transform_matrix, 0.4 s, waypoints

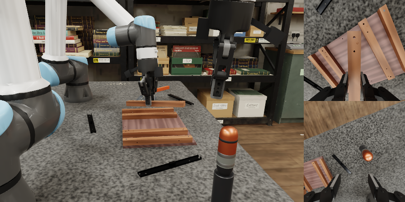R 508 -398 275, -5 9 -100, -31 -95 -7, 62. L 412 17 119, 7 -14 -99, 48 87 -9, 24. Camera 337 -841 379, 9 95 -30, 100 -9 1
right matrix: 0.949 -0.312 -0.049 0.508 -0.308 -0.948 0.085 -0.398 -0.073 -0.066 -0.995 0.275; gripper: 0.062
left matrix: -0.875 0.480 0.067 0.412 0.468 0.873 -0.141 0.017 -0.126 -0.092 -0.988 0.119; gripper: 0.024

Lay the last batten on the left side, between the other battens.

right matrix: 1.000 -0.006 -0.008 0.521 -0.006 -1.000 -0.006 -0.441 -0.007 0.007 -1.000 0.256
left matrix: -1.000 0.005 0.008 0.402 0.005 1.000 -0.016 0.014 -0.008 -0.016 -1.000 0.085; gripper: 0.000
